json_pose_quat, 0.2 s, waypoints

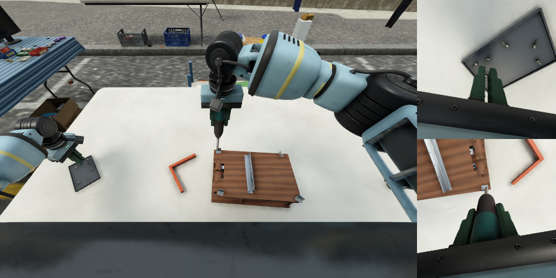R 503 -35 263, -1 0 -100, 0 100 0, 32. L 489 563 40, 0 0 -100, -99 13 0, 6. Base. Camera 156 0 610, 62 0 -78, 0 -100 0
{"right": {"position": [0.503, -0.035, 0.263], "rotation": [0.005, 0.002, -1.000, 0.000], "gripper": 0.032}, "left": {"position": [0.489, 0.563, 0.040], "rotation": [0.001, 0.660, -0.751, 0.000], "gripper": 0.006}, "base": [0.000, 0.000, 0.000]}

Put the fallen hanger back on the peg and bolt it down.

{"right": {"position": [0.503, -0.035, 0.259], "gripper": 0.000}, "left": {"gripper": 0.008}}
